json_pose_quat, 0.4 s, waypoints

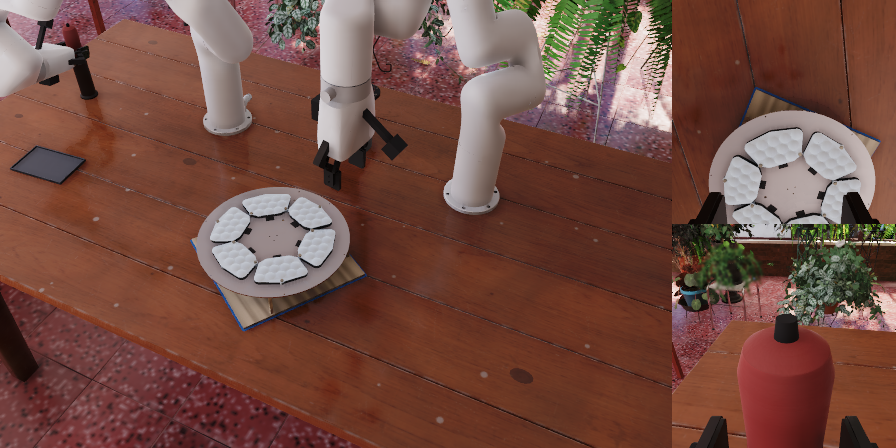R 135 -740 142, -95 -15 -26, -15 99 0, 60. L 432 187 315, 0 0 -100, 99 -17 0, 62. Camera 1195 552 1015, -64 -32 -70, -44 90 0
{"right": {"position": [0.135, -0.740, 0.142], "rotation": [0.608, 0.061, -0.790, 0.048], "gripper": 0.060}, "left": {"position": [0.432, 0.187, 0.315], "rotation": [0.002, 0.765, 0.644, 0.000], "gripper": 0.062}}

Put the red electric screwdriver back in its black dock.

{"right": {"position": [0.182, -0.733, 0.155], "rotation": [0.607, 0.061, -0.791, 0.048]}}
